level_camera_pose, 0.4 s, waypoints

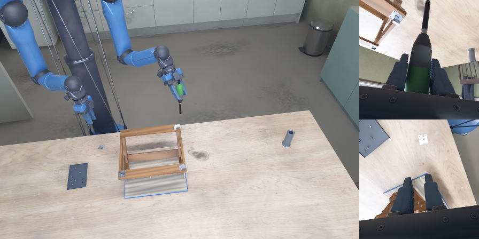R -480 1043 955, 14 99 -10, 23 6 97, 22. L -20 951 1027, 39 76 -51, 78 1 62, 38. Base. Camera 2051, -2 74 67, 100 3 0
R380761489514599490523506597022 L495738507539576449578501562038 B500500500

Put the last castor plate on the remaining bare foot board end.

R378798489501600499522501597022 L494737507540576449578501562029
